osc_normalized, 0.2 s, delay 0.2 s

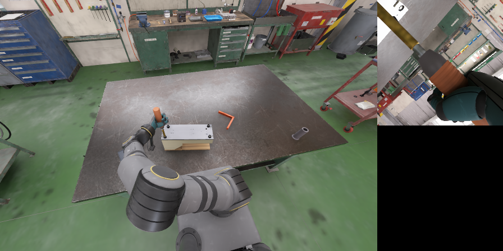R 426 156 1066, 22 -97 -7, 97 23 -4, 0, tips 30 55 86, 16 30 59, 5 29 59. Base. Camera 11 145 1544, 58 -12 -80, -20 -98 0

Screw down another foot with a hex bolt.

[-0.004, -0.003, -0.009, 0.000, 0.000, 0.000, 1.00, 0.000, 0.000, 0.000, 0.000, 0.000, 0.000, 0.000, 0.000, 0.000, 0.000, 0.000, 0.000]
